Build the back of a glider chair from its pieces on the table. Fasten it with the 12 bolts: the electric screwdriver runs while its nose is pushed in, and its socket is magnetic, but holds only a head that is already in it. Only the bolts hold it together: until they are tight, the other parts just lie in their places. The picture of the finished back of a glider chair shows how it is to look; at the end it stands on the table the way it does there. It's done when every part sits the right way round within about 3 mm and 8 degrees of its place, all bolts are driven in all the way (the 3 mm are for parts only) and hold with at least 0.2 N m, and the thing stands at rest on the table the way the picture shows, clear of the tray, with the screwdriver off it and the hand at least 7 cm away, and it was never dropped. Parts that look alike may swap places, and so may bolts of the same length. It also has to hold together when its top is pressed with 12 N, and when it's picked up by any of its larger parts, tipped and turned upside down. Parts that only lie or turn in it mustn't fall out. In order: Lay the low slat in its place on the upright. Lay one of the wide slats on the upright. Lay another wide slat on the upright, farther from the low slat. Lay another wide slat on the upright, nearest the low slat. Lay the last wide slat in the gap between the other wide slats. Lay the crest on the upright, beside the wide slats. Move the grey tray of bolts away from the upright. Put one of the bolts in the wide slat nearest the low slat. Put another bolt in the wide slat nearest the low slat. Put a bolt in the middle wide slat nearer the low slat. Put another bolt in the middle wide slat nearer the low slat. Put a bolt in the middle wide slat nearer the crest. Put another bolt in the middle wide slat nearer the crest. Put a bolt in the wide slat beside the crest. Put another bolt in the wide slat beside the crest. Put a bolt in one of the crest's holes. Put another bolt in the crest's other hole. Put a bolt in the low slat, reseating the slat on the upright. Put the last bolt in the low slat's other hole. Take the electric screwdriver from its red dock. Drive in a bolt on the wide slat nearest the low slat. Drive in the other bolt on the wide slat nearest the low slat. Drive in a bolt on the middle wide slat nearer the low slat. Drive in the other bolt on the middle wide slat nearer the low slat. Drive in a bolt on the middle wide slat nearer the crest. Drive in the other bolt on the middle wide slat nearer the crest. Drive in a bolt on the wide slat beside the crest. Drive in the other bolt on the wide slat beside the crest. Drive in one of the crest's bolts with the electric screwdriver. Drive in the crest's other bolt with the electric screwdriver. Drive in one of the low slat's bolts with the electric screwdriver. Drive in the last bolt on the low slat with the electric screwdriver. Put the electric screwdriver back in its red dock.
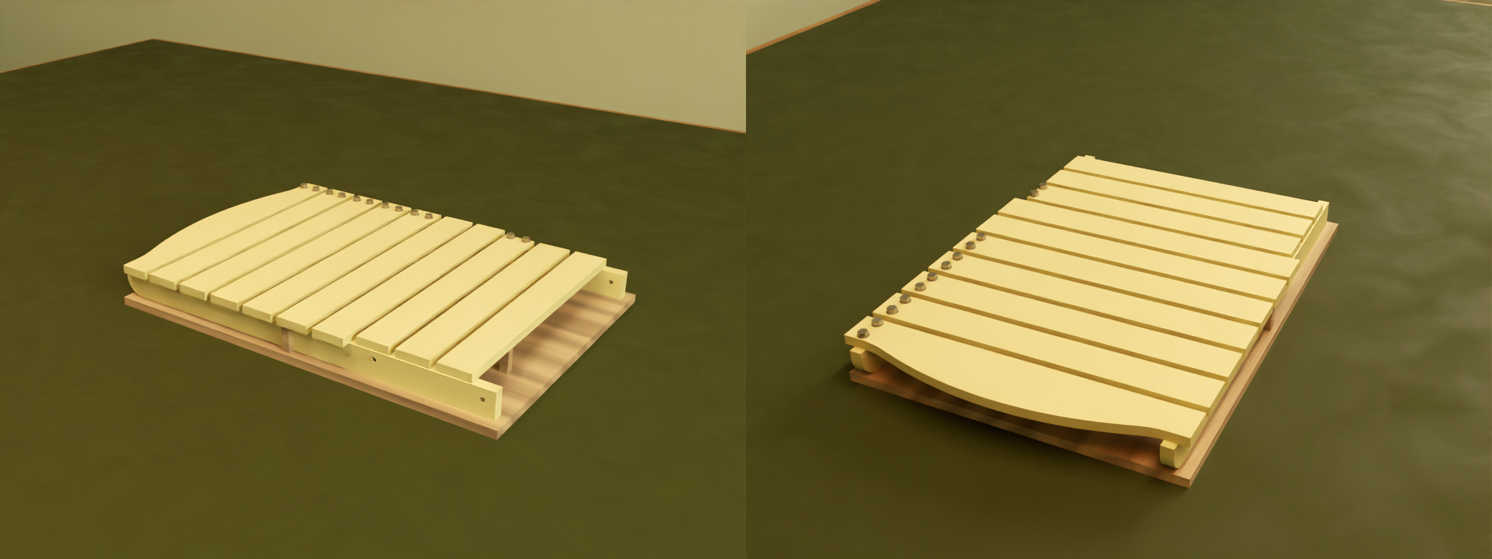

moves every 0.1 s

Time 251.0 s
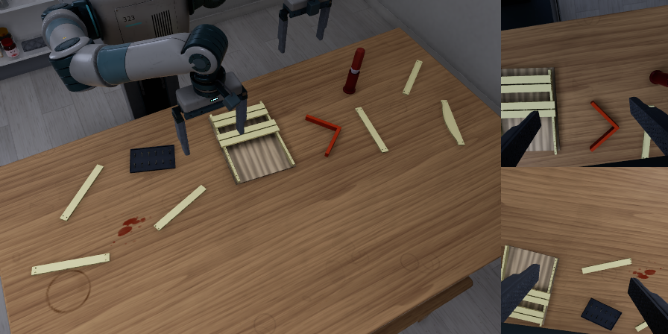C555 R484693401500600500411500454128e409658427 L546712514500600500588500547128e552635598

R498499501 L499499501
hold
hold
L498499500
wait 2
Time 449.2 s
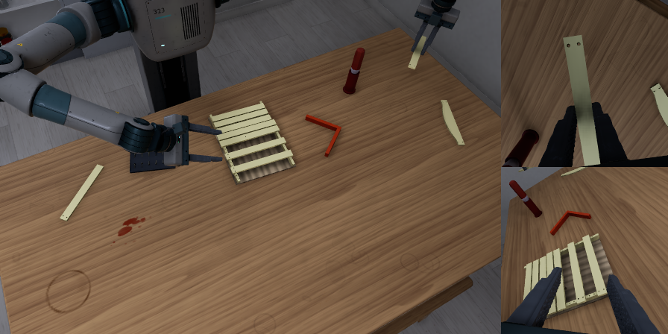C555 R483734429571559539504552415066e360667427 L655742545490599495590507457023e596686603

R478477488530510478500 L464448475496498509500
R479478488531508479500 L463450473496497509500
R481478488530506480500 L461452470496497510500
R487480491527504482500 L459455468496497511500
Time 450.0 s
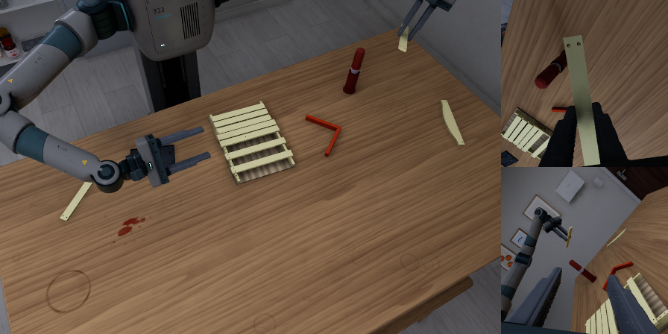C555 R476723424589502546522586454066e341700429 L627710522466593483589525462023e596675595

R506497505 L452465467495497513500
R504498504 L450467467495497513500
R501499502 L450469465495497514500
L450471463495497514500
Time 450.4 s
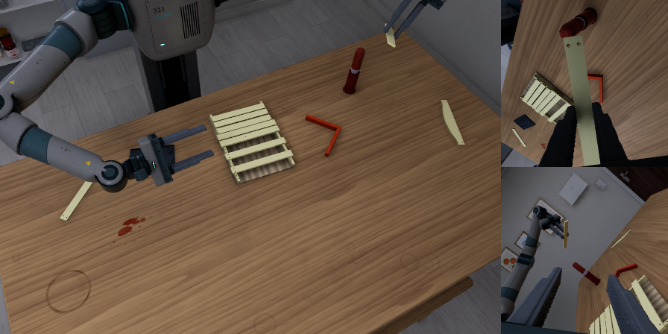C555 R478722425589501547523587455066e343701428 L610699510453585477585537464023e596672592

L449472462495496514500
L448474462495496514500e499495489
L446476462495497515500
L446479461495497515500
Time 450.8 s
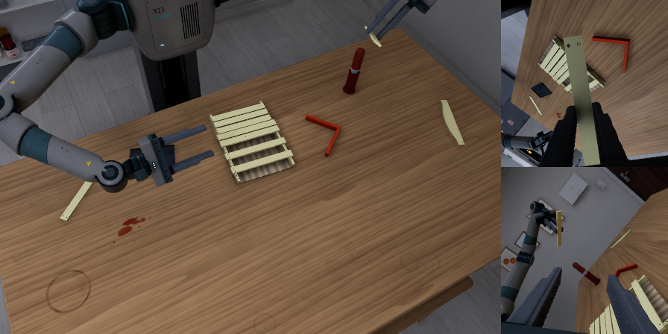C555 R478722425588501547523587455066e343702428 L591690496440575470579549465023e595670588

L446483461495497516500
L447486460495497516500
L447489460495497516500e501503488
L447492461495497515500
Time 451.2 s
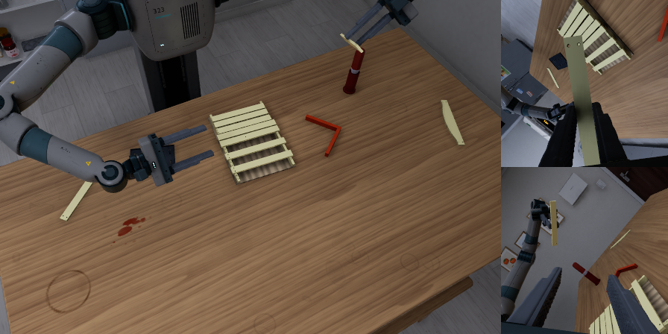C555 R478722425589501547523587455066e343702428 L572685481429561465570562464023e596670583

L447496462495497515500
L448500461495497516500
L448503460495497516500
L449506461496497516500
